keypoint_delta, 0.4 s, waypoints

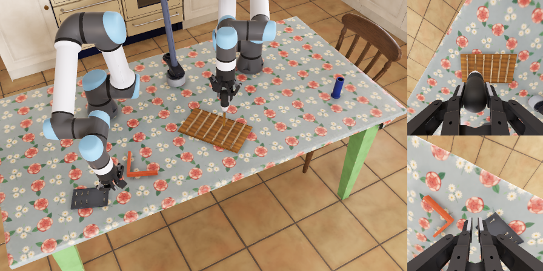R -359 1265 918, 10 98 16, -63 19 -75, 10. L 73 1097 1241, 0 100 -1, -89 1 45, 36. Camera 2151, -1 73 68, 100 1 0

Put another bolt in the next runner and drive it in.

R427539536497506466482500485 L500499500508500496492500504
